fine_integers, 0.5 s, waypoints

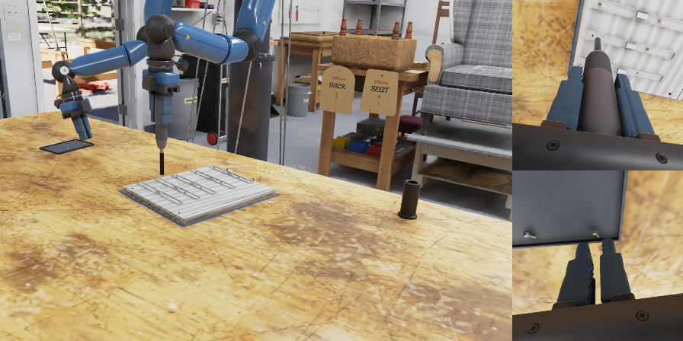R 407 -309 797, -6 33 -94, -98 -19 0, 12. L 523 162 956, 0 0 -100, 14 99 0, 31. Base. Camera 1426 1058 1244, -79 -52 -32, -56 83 5
40738,-30923,79714,-22298,18471,3909,1205,52285,16246,95559,-2166,-31335,74,3139,0,0,0

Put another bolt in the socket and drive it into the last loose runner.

40737,-30650,78425,-22953,17771,4041,1205,51989,15319,94465,-2168,-31334,74,9,1,-10,-1
